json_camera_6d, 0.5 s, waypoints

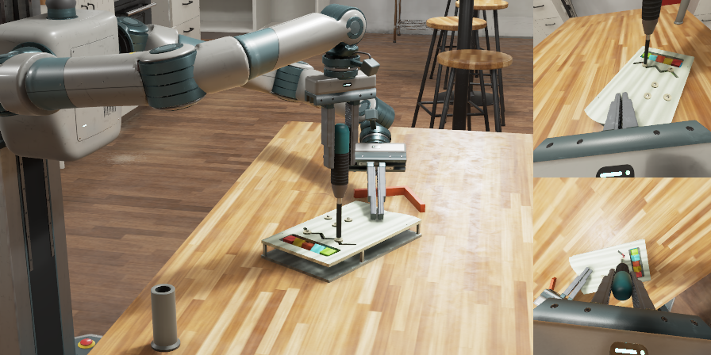R 140 -35 1707, 1 95 32, -90 14 -40, 35. L 231 73 1859, -5 83 -56, -100 -1 7, 4. Base. Camera 720, -1 -95 -32
{"right": {"position": [0.140, -0.035, 1.707], "rotation": [0.425, 0.286, -0.859, -0.905, 0.144, -0.400], "gripper": 0.035}, "left": {"position": [0.231, 0.073, 1.859], "rotation": [-0.055, -0.559, -0.827, -0.997, -0.010, 0.073], "gripper": 0.004}, "base": [0.000, 0.000, 0.000]}

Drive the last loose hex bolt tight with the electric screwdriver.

{"right": {"position": [0.140, -0.025, 1.711], "rotation": [0.425, 0.286, -0.859, -0.905, 0.144, -0.400], "gripper": 0.000}, "left": {"position": [0.231, 0.077, 1.861], "rotation": [-0.054, -0.551, -0.833, -0.997, -0.012, 0.073], "gripper": 0.007}, "base": [0.000, 0.000, 0.000]}
